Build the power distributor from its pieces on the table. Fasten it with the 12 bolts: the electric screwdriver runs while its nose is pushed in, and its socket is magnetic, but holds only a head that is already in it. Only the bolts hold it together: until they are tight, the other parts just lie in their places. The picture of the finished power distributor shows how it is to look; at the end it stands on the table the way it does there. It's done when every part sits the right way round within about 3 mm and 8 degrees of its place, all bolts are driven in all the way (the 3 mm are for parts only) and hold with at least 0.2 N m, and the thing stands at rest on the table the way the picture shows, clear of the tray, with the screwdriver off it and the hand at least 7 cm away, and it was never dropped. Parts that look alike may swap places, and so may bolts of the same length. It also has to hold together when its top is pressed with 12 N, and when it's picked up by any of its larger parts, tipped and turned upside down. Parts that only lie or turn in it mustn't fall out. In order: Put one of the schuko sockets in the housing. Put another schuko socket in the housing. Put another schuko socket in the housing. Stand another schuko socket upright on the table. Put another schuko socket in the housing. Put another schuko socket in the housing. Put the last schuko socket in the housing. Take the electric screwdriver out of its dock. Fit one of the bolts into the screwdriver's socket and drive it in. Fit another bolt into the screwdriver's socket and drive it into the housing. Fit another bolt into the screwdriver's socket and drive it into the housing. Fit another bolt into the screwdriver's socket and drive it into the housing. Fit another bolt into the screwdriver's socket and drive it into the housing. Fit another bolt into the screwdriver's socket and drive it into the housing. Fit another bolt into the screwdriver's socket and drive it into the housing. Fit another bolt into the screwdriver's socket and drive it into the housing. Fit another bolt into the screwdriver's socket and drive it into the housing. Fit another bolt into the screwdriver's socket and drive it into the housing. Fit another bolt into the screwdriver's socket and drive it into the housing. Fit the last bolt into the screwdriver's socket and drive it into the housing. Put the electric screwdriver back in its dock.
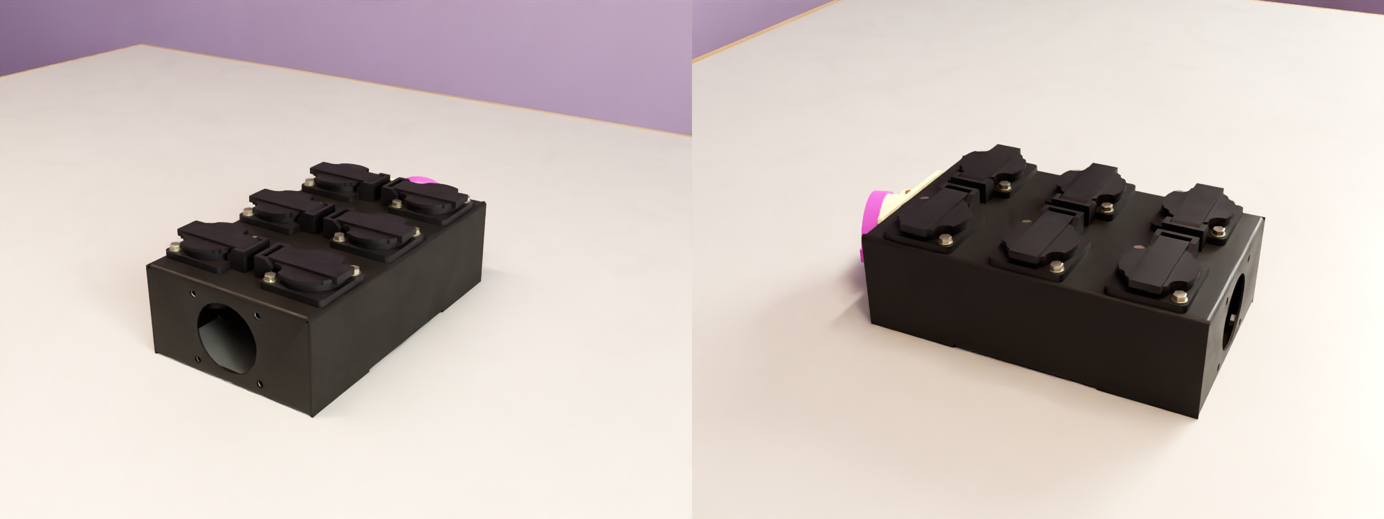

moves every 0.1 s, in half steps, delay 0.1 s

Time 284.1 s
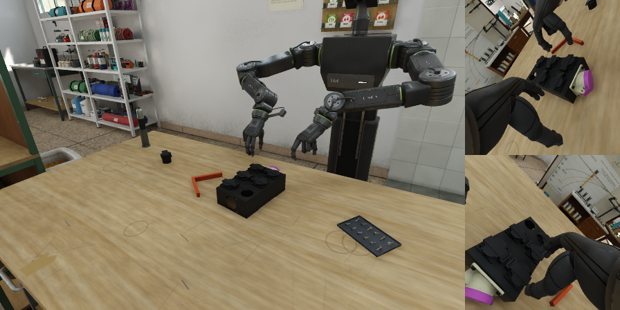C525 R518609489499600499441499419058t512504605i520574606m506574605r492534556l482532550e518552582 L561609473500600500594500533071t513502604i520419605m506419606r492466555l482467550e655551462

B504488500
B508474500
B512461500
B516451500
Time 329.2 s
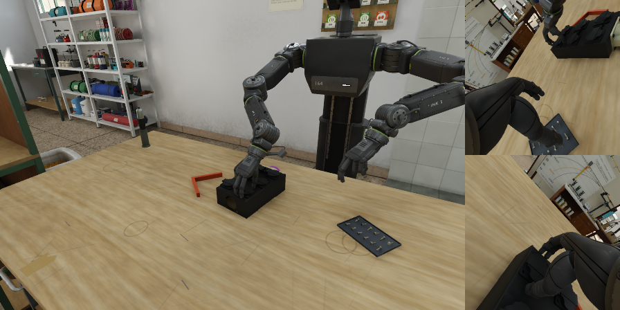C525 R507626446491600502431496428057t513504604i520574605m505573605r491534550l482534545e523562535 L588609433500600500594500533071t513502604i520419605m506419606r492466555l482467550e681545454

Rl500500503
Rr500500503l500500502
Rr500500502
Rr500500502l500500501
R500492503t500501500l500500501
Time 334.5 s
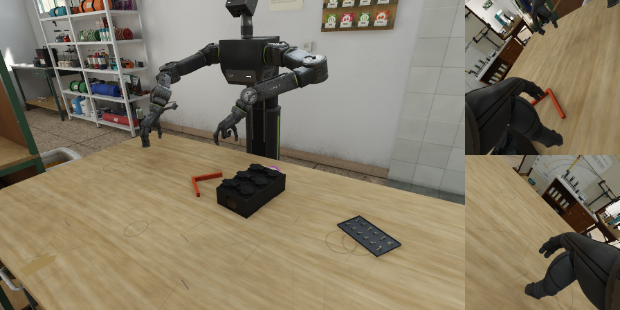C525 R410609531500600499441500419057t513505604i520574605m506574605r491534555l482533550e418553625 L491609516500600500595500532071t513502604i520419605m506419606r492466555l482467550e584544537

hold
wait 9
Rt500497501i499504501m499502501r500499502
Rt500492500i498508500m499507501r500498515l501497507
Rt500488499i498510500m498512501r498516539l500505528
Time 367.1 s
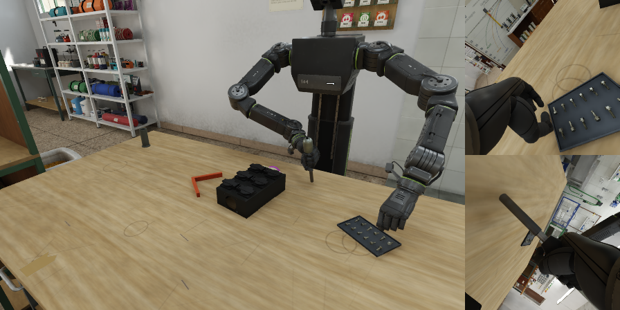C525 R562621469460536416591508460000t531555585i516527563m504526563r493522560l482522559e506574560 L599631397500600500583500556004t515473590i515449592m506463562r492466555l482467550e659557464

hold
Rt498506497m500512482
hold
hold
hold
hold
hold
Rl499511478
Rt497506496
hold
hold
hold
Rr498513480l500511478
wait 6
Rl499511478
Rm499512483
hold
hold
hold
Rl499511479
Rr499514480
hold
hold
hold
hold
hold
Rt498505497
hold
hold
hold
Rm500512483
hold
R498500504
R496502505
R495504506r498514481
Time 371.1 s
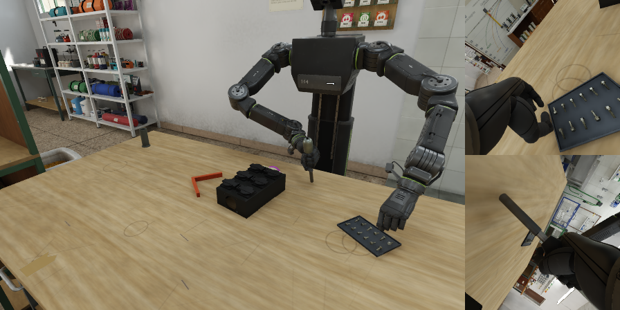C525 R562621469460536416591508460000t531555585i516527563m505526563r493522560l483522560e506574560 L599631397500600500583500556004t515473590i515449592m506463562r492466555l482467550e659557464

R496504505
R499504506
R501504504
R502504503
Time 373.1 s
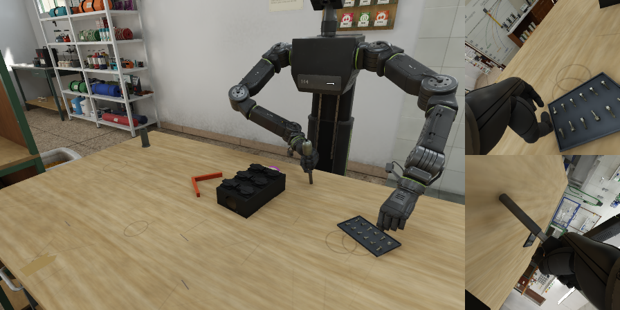C525 R562623469460536416591508460000t531555586i516527563m505526563r493523560l483523560e507576560 L599631397500600500583500556004t515473590i515449592m506463562r492466555l482467550e659557464

Rt498506497
hold
hold
hold
Ri502509482
Rt498506496m499512482r499513480
R501498504500500500500
hold
Rt498506496
Rl499510478
hold
hold
hold
hold
hold
Ri501509481
hold
hold
hold
Rt497506496
Rm500512482
hold
hold
hold
Rr498513480l500511478
Rt498506497
hold
hold
hold
hold
hold
hold
hold
hold
Rl499510478
hold
hold
hold
hold
hold
hold
hold
Rr499514480
hold
hold
hold
hold
hold
hold
hold
hold
hold
hold
hold
hold
hold
hold
hold
hold
hold
hold
hold
hold
hold
Rl500511478
hold
hold
Rt497506496
hold
hold
hold
Rr498513480
hold
Rl499510478
Ri502509482
hold
hold
hold
Rt498505496
hold
hold
Rt498505497
hold
hold
Rt498505498m500512483
hold
Ri501509481
hold
hold
hold
hold
hold
hold
Rr499514480
hold
hold
hold
hold
hold
hold
hold
hold
hold
hold
hold
hold
hold
Rt498506496
Rm499512482
hold
hold
hold
hold
hold
hold
hold
Rm500512482
hold
hold
Rt497506497r498513480
hold
hold
hold
hold
hold
hold
hold
hold
hold
Rt498506496
hold
hold
hold
hold
hold
hold
hold
hold
hold
hold
Rr499514480
hold
Rl500511478
hold
Ri502509482
hold
hold
hold
hold
hold
hold
Rl499510478
hold
hold
hold
hold
hold
hold
hold
hold
Ri501509481
hold
hold
hold
hold
Rr498513480
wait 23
Rr499514480
hold
hold
hold
hold
Rm500512483
hold
hold
hold
hold
hold
hold
hold
hold
hold
hold
hold
hold
hold
hold
hold
hold
Rt498505497
hold
hold
Rr498513480
hold
hold
Rm499512482
hold
hold
hold
hold
hold
hold
hold
hold
hold
Rm500512482
hold
hold
hold
hold
Ri502509482
hold
hold
hold
hold
hold
Rr499514480
hold
hold
hold
hold
hold
hold
hold
hold
Rt497506497i501509481
hold
Rl500511479
hold
hold
hold
hold
hold
hold
hold
Rt498506496l499510479
hold
hold
hold
hold
hold
hold
hold
Rr498513480
hold
hold
hold
hold
R500494503
R497478500
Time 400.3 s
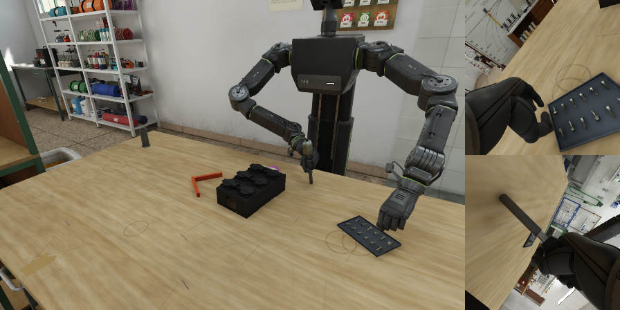C525 R562623469460536416591508460000t531555586i516528563m505526563r493523560l482522560e507575560 L599631397500600500583500556004t515473590i515449592m506463562r492466555l482467550e659557464

R495454496
R488422491
R485402486
R485404486e474428479
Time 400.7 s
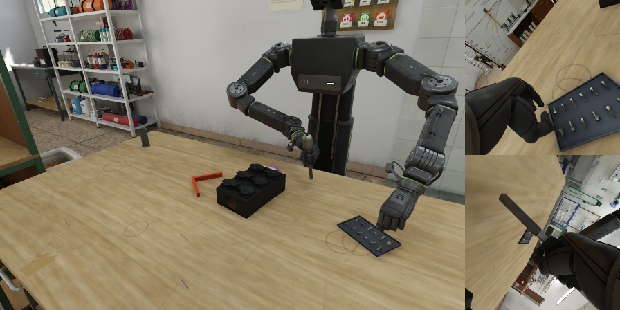C525 R561613467460536416591508460000t531555586i516528563m505526563r493523560l482522560e503569559 L599631397500600500583500556004t515473590i515449592m506463562r492466555l482467550e659557464

R489422488
R495452494
hold
hold
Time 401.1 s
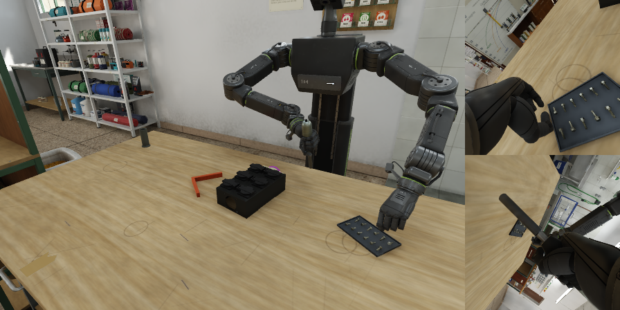C525 R559603466460536416591508460000t531555586i516528563m505526563r493523560l482522560e501561556 L599631397500600500583500556004t515473590i515449592m506463562r492466555l482467550e659557464

hold
R500496503
hold
hold
Rm500512483
hold
Rl499510478
hold
hold
hold
Rr499514481
hold
hold
hold
hold
hold
hold
hold
hold
hold
Rl500511478
Ri502509482
hold
hold
hold
hold
Rt497506496r498513480
hold
hold
hold
Rl499510478
Rm499512482
hold
hold
Rt498505497
hold
Ri501509481
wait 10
L501498504500498500500
Rm500512483 L502498509501486502500
L501500514501470502500
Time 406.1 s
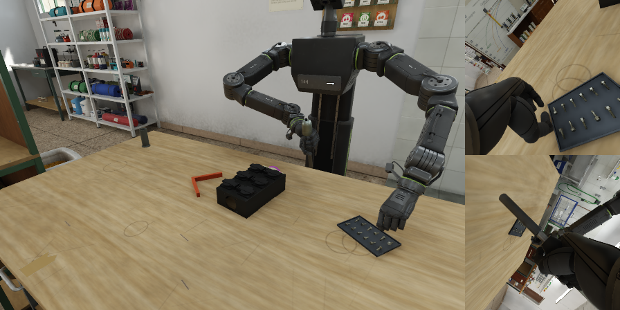C525 R559603465460536416591508460000t531555585i516528563m504526563r493523560l482522560e501561556 L599631397500600500582500557004t515473590i515449592m506463562r492466555l482467550e659556464

Rt497504498 L501502522504450502500
L501502529505436504500e516476498
L502504533506426508500
L502504533504420509500
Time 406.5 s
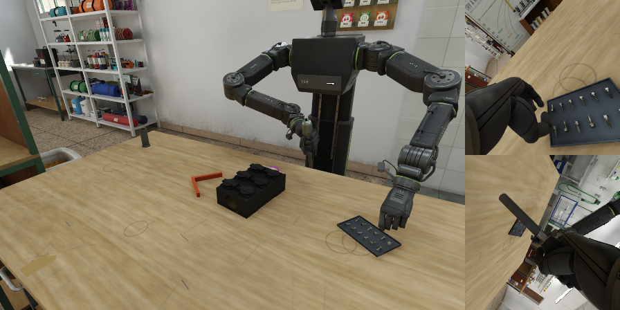C525 R559603465460536416591508460000t530555585i516528563m505526563r493523560l482522560e501561556 L599632401498600503563499578004t515473590i515449592m506463562r492466555l482467550e662552464

L501506532501416512500
L501506529500416510500
L501506529498414511500
L501506532497416510500
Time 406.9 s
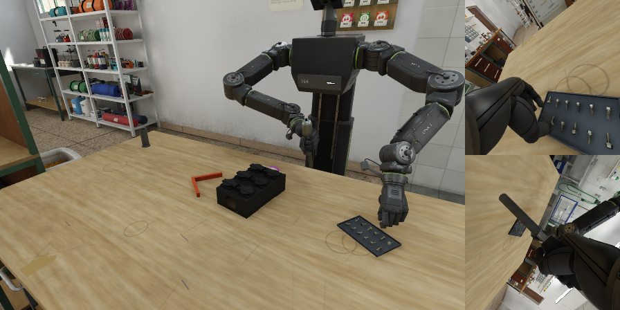C525 R559603465460536416591508460000t530555586i516528563m505526563r493523560l482522560e501561556 L600634406490600502514500599004t515473590i515449592m506463562r492466555l482467550e664556465

L502506533497416510500e474522499
L503508535499416508500
Rt498505497i501509482 L503508535499416508500e459516495
L503508535496416508500
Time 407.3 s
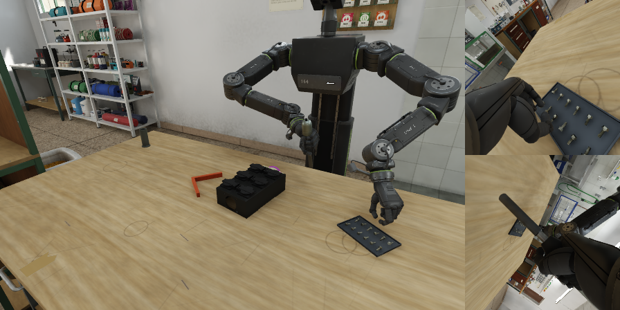C525 R559603465460536416591508460000t530555586i516528563m505526563r493523560l482522560e501561556 L600636411486599495466500594004t515473590i515449592m506463562r492466555l482467550e660559465

L502508536496416508500e446516495
Rr499514481 L499508536495420506500e440506493
L499512528496436505500e442500493
L499518518498458501500
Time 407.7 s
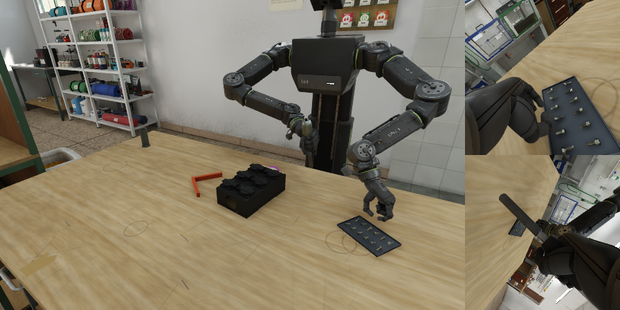C525 R559603465460536416591508460000t530555585i516528563m505526563r493523560l482522560e501561556 L600637416485598486431500572004t515473590i515449592m506463562r492466555l482467550e652561464

L498518511500478500500e466502498
L500514507
L501506504500496500500e483492498
L501502504
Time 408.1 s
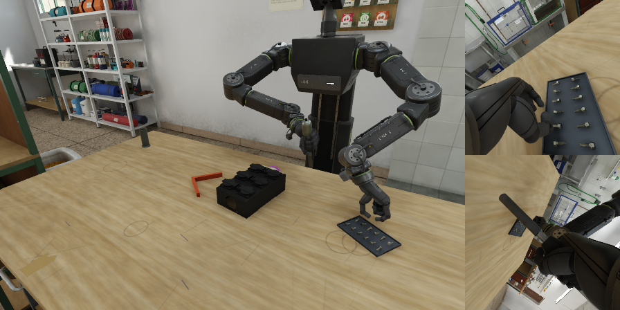C525 R559603465460536416591508460000t530555585i516528563m505526563r493523560l482522560e501561556 L600640417487598484421500562004t515473590i515449592m506463562r492466555l482467550e649561464

hold
Ri502509482
hold
Rm500512482
hold
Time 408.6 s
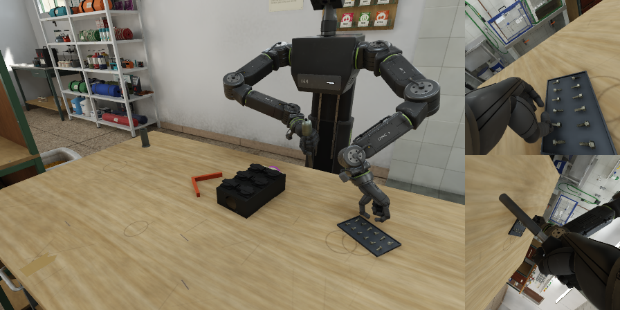C525 R559603465460536416591508460000t530555586i516528563m505526563r493523560l482522560e501561556 L600640417487598484421500561004t515473590i515449592m506463562r492466555l482467550e648560464

hold
hold
hold
Rr498513480
hold
hold
Rt498506497
hold
hold
hold
hold
hold
Ri501509481
hold
Rt498506496
Rm499512483
hold
hold
hold
hold
hold
hold
hold
hold
hold
hold
Rl500511478
hold
hold
hold
hold
Rt497505497m500512483
hold
hold
hold
Rl499510479
hold
hold
Rr499514481
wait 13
L500500500e490496497
L499504498
Rt498505497 L495504496e482494496
Rr498513480 L493504498
L492504496
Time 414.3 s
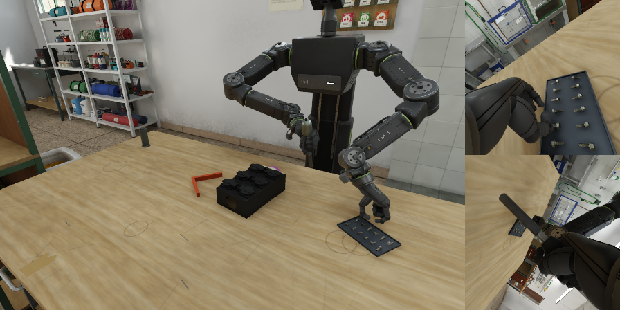C525 R559603465460536416591508460000t531555586i516528563m505526563r493523560l482522560e501561556 L600641417487598483421500561004t515473590i515449592m506463562r492466555l482467550e646559464

L495504496
L495504494
L495504496
Ri502509482 L494506495
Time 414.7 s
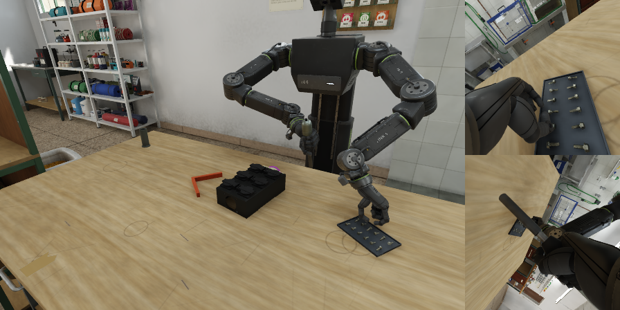C525 R559603465460536416591508460000t531555586i516528563m505526563r493522560l482522560e501561556 L599642415487598484421500561004t515473590i515449592m506463562r492466555l482467550e644560464

L494508495e480502503
L494508495
L495508496
L496508498
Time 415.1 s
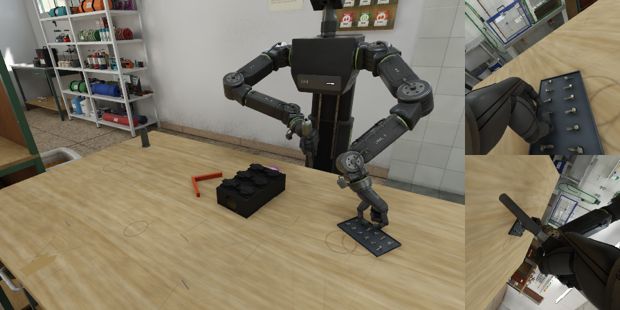C525 R559603465460536416591508460000t531555585i516528563m505526563r493522560l482522560e501561556 L598644414487598484421500561004t515473590i515449592m506463562r492466555l482467550e641561464

L498510501
L501510502
L500508503
L500506503
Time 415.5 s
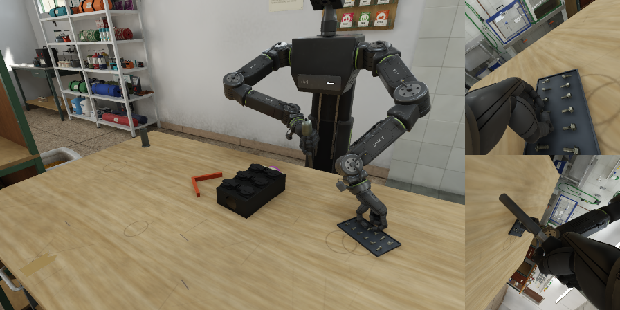C525 R559603465460536416591508460000t531555585i516528563m505526563r493522560l482522560e501561556 L597646414487598484421500561004t515473590i515449592m506463562r492466555l482467550e640562465

Rl499510478 L498506504
L500506503
L500506503
L501496502
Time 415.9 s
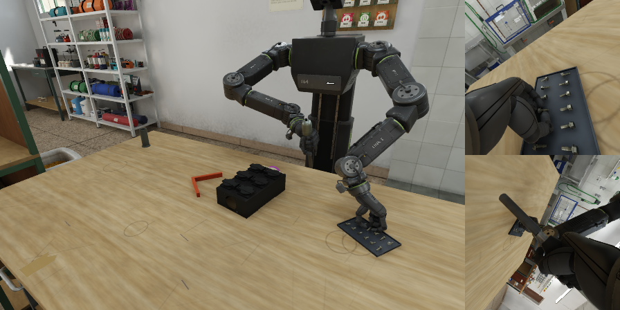C525 R559603466460536416591508460000t531555585i516528563m505526563r493522560l482522559e501561556 L597647414487598483421500561004t515473590i515449591m506463562r492466555l482467550e640563465

hold
Lt499500501i500500501
hold
hold
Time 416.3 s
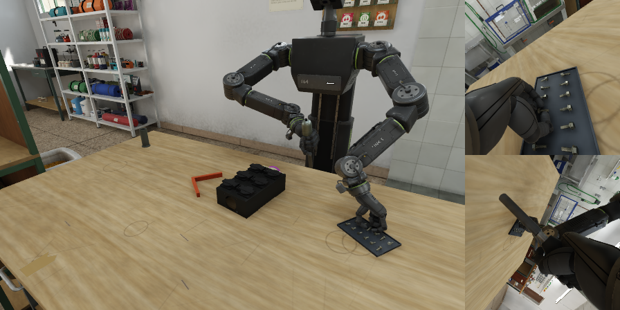C525 R559603465460536416591508460000t531555585i516528563m505526563r493522560l482522559e501561556 L597647414487598484421500561004t515473590i515449592m506463562r492466555l482467550e640562465

Ri501509481 L501498504
hold
hold
hold
Rr499514481l500511478 Lt501500500
Li500500499
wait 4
Li500500501
hold
Rm500512482 Lt499500500
hold
hold
Rr498513481
Rl499510479
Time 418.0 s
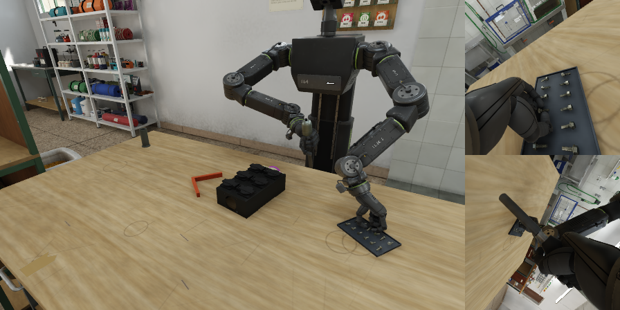C525 R559603465460536416591508460000t531555585i516528563m505526563r493523560l483522560e501561556 L597647414487598483421500561004t514472590i515449592m506463562r492466555l482467550e640562465

hold
hold
Li499500499
Li500501500
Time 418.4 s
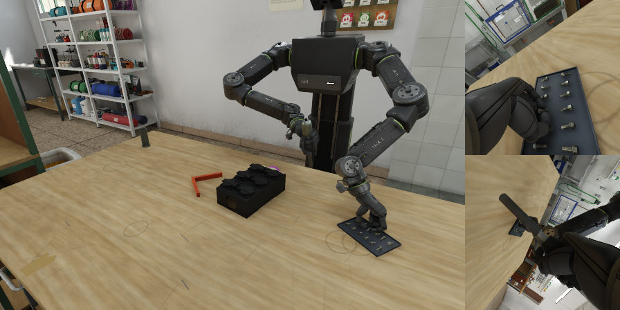C525 R559603465460536416591508460000t531555585i516528563m505526563r493523560l482522560e501561556 L597647414487598483421500561004t514472590i515449592m506463562r492466555l482467550e640562465

L498496504t501498499i501503499m500500499
Lt501495498i501505498m500500497r500500498l500500498
L500498503t501493497i501507497
Rm499512483 Lm500500497r500500497l501500498
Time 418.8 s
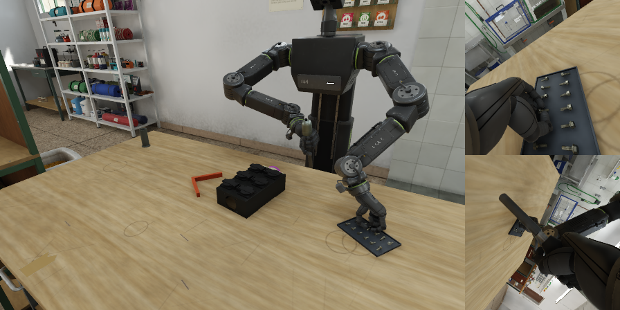C525 R559603465460536416591508460000t531555585i516528563m505526563r493523560l482522560e501561556 L597647414487598484421500561000t515469589i516452590m506463561r492466554l482467549e640562465

Lt500496499m500500497l501500498
Rt498504497 Lt500496499i500503499r500500498
Li500504499m500500497r500500498l500500498
Lt500498499i500503499r500500498l500500498
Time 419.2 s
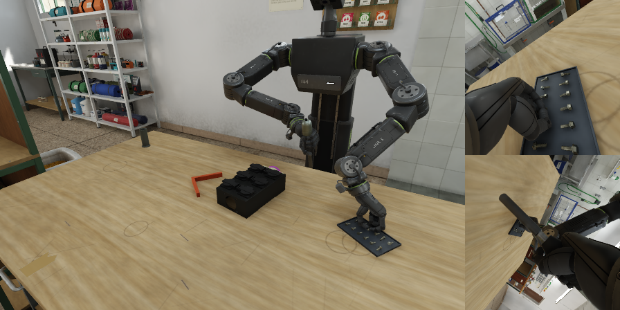C525 R559603465460536416591508460000t531555585i516527563m504526563r493523560l482522560e501561556 L597647414487598483421500561000t515467589i516454590m506463557r492466551l483467547e640563465

Lt500502501i500498501m500500497r500500498
Lm500500501r500499500l500499500
Ri502509482 Lt500502501m500500503r500499502l500500502
Li500498501m500500505r500500503l500500503
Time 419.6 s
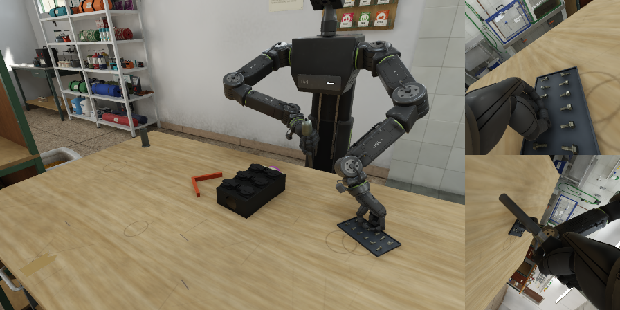C525 R559603465460536416591508460000t531555585i516527563m504526563r493523560l482522560e501561556 L597647414487598483421500561000t515468590i516453591m506463556r492466550l482466545e640563465

L498496504t500502501m500500505
L496498505m500500504
Lr499500502l500500501
L498502504l500500502
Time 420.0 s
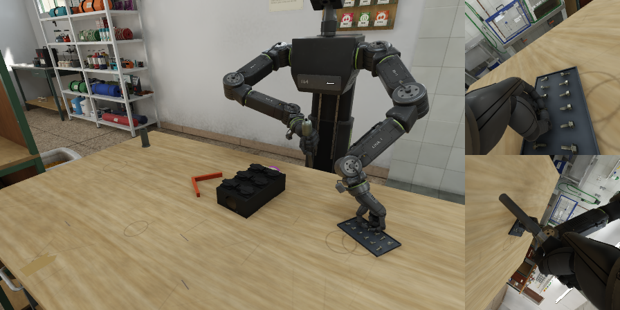C525 R559603465460536416591508460000t531555585i516528563m504526563r493523560l482522560e501561556 L597647414487598483421500561000t515470590i516452592m506464561r492466553l482467548e640563465

Lr500500502
Rt498504498i501509482m500512483 L501504504
L500498503i499499500
hold
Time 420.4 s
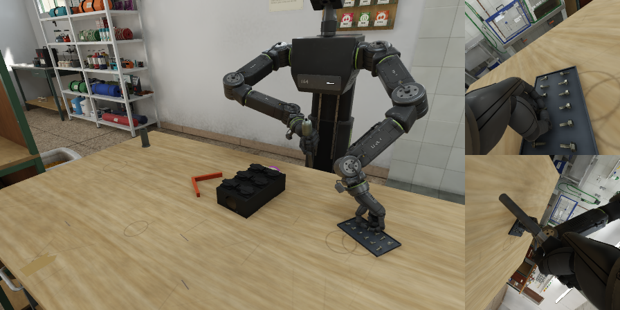C525 R559603466460536416591508460000t531555585i516528563m505526563r493523560l482522560e501561556 L596647414487598483421500561000t515470590i515451591m506463562r492466555l482467550e639563465

Rt498505498 Lt499501501
hold
hold
L502498503
hold
hold
hold
Rl499511478
hold
hold
Lt500501501
Rt497506496
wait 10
Lt499500500i500501500
Rr499514480 Lt500496500i501505500
hold
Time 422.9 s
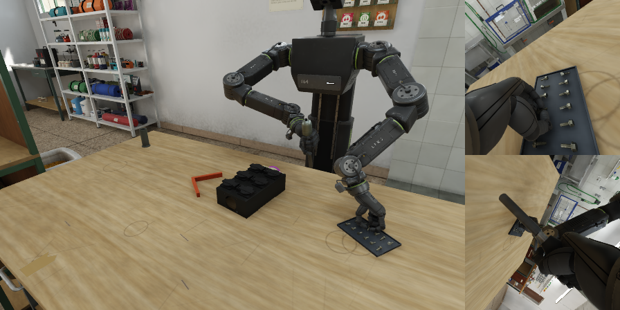C525 R559603465460536416591508460000t530555585i516528563m505526563r493523560l482522560e501561556 L597647414487598484421500561000t514470590i515451592m506463562r492466555l482467550e640563465

Lt500496500i500505500
Lt500501500i500501500
Rt498505497 Lt500499498i500503498l500500499
Lt501497497i501504497m500500498r500500498l500500498
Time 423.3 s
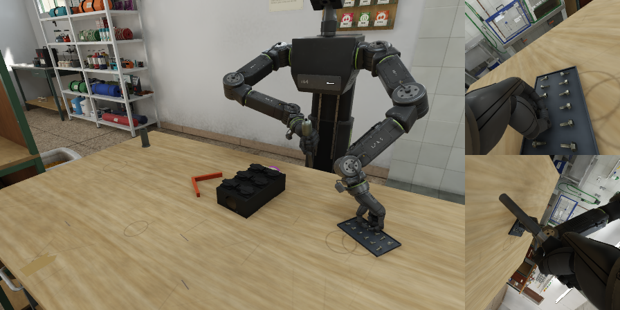C525 R559603466460536416591508460000t530555585i516528563m505526563r493523560l482522560e501561556 L597647414487598483421500561000t514468591i516455592m506463562r492466555l482467550e640563465

Lt501496498m500500497
Rl500511478 L500498503r500500497l500500498
Lt501495498i501504498m500500497l501500498
Lr500500498
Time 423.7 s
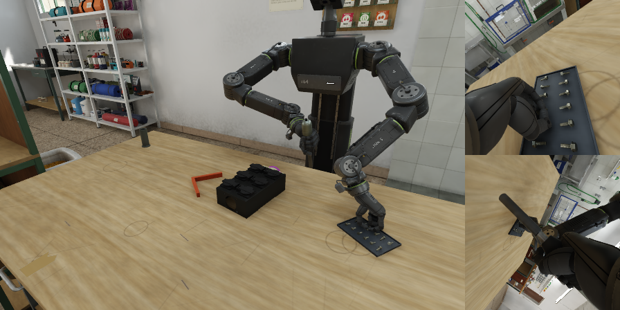C525 R559603465460536416591508460000t531555585i516528563m505526563r493523560l483522560e501561556 L597647414487598483421500561000t515467590i516456591m506463559r492466552l482467547e640563465

Lt500495498m500500497r500500498l501499498
Lr500500498l500500498
Lm500500497r500500498l500500498
Rl499510478 Lr500500498l500500498
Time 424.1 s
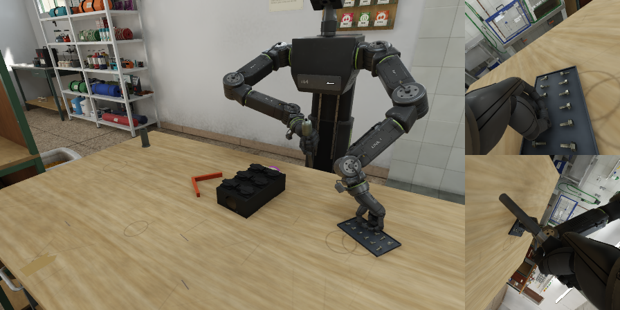C525 R559603465460536416591508460000t531555585i516528563m505526563r493523560l483523560e501561556 L597647414487598483421500561000t515467590i516455591m506463556r492466550l482466545e640563465

Lm500500498r500499498e519546518
Lm500499498
Ll500499499
Lt501496498r499499499
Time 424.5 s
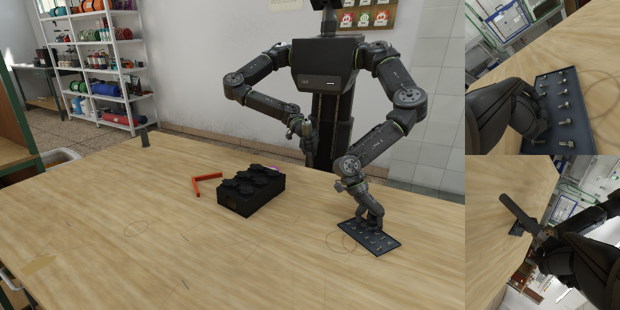C525 R559603466460536416591508460000t531555585i516528563m505526563r493523560l482522560e501561556 L596647414487598484421500562000t514467590i516455591m506463553r492465548l482466543e642568467

L501496502i500504498
Ri502509481 L501494502t501497499i500503499m500500501
Rr498513481 L501490502r500499500l500500501
L502484503t500498499m500500502r500500501
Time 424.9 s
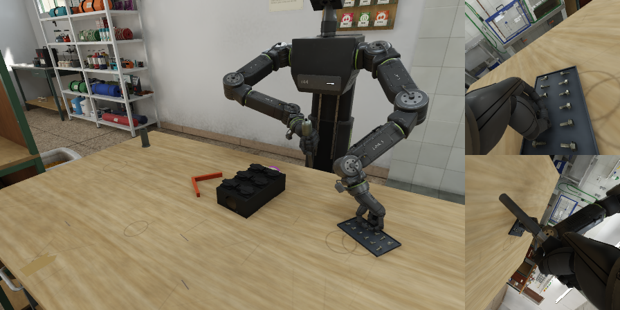C525 R559603465460536416591508460000t531555585i516528563m505526563r493523560l482522560e501561556 L597647414487598484421500561000t515467590i516455592m506462553r491465547l482465543e643568467

L506478508e510484493
L511472514i500502499m500500502r500500501l500501501e516472488
L516470518r500500501e519464486
L520470520e520462487
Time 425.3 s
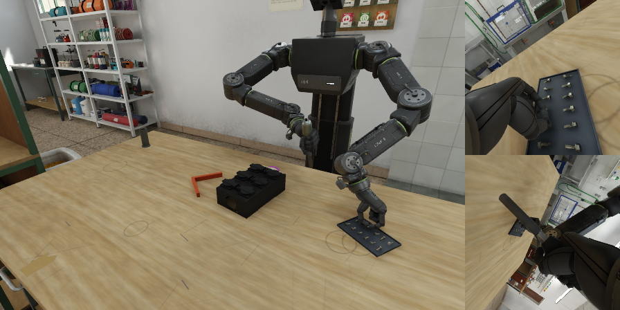C525 R559603465460536416591508460000t531555585i516527563m505526563r493523560l482522560e501561556 L598644415487598483421500561000t515467590i516456592m506462555r492465549l482466544e646564465

L515478516r500500501l501500501
Lm500501501
hold
hold
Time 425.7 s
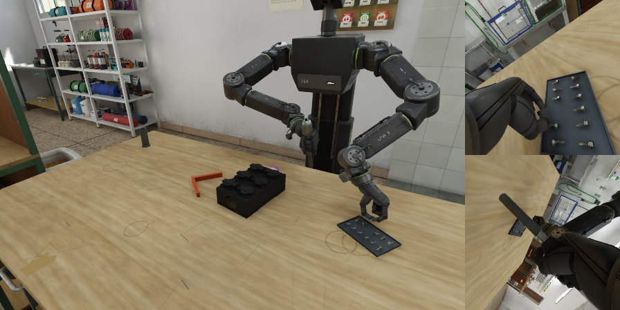C525 R559603465460536416591508460000t531555585i516527563m505526563r493523560l482522560e501561556 L600641417487598483421500561000t515467590i516456592m506463556r492465550l482466545e648561464

hold
hold
hold
Lr500501501
hold
hold
hold
hold
Ri501509482
hold
hold
hold
hold
hold
hold
hold
Rt498506497
Rl499511479
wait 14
Rt497506496
hold
hold
hold
hold
hold
hold
hold
Ri502509481
hold
hold
Rr499514481
hold
Rt498505496
hold
hold
Li500502498
Rt498505498
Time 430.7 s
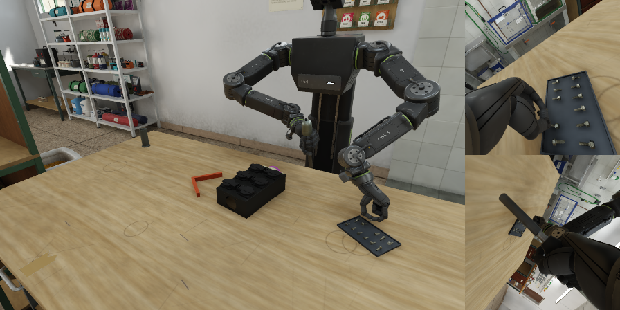C525 R559603465460536416591508460000t531555584i516527563m505526563r493523560l482522560e501561556 L600641417487598484421500561000t515467590i516455592m506463556r492466551l482466545e648561464

Lt500498499
hold
Rt498505497
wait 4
Ri501509481
hold
hold
Rr498513480
hold
hold
Rt497505497
hold
R496498505503500498500
R482498513508500491500l499510478
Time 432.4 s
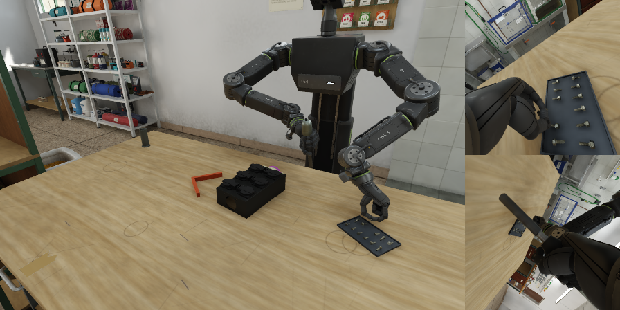C525 R559603465460536416591508460000t530555585i516528563m505526563r493522560l482522560e501561556 L600641417487598484421500561000t515467590i516455591m506463556r492466551l482466545e648561464

R463500525515498484500
R440502537527496475500
R425504543532496469500
R428502541530496470500
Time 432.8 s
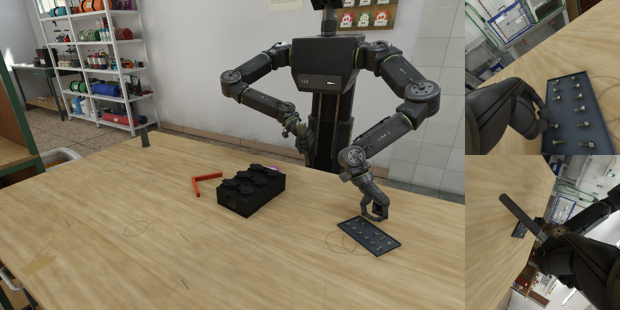C525 R553604469465547419592503462000t530555585i516528563m505526563r493522560l482522559e495555563 L600641417487598484421500561000t515467590i516455591m506463556r492466551l482466545e648561464

R445500533523498478500i501509482r498514481
hold
R487498510508500494500
hold
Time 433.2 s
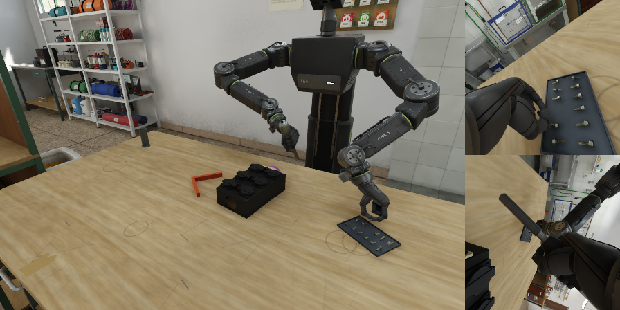C525 R545605474473560425593497463000t530555585i516528563m505526563r493522560l482522559e491549568 L600640417487598483421500561000t515467590i516455591m506463556r492466551l482466545e648561464

Rl500511478
Rr499514481
hold
Ri502509482
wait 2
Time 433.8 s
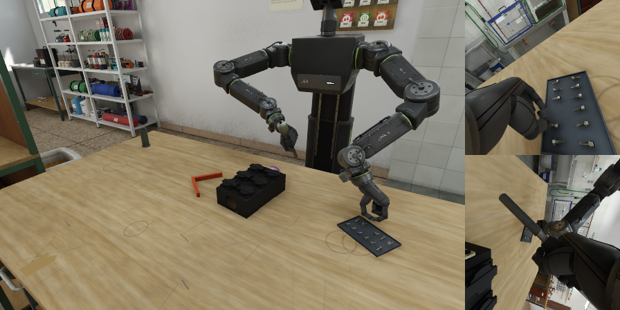C525 R544605474473561426593496463000t530555585i516528563m505526563r493522560l483522560e491549568 L600641417487598483421500561000t515467590i516455591m506463556r492466551l482466545e648561464

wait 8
L500498503500502500500
Rr498514481l499510479 L497498510500510497500e495490496
Rt498505498 L495498516504520495500e492480493
L489498526507534490500e489468488
L485498534511546484500
